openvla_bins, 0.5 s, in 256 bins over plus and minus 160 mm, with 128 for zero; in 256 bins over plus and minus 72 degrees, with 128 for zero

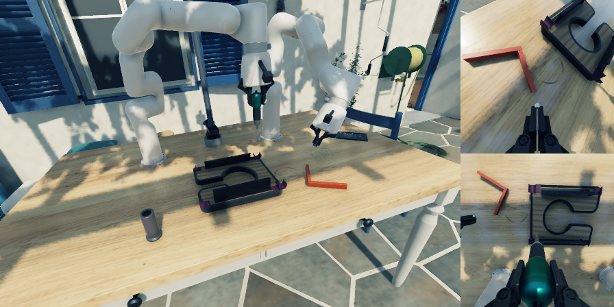R 95 -200 748, 8 89 45, -96 20 -21, 36. L 361 -52 852, -41 89 17, -81 -45 38, 2. Camera 487, -8 -89 -46

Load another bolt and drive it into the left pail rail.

139 128 111 128 131 129 0 40 144 108 98 139 142 0
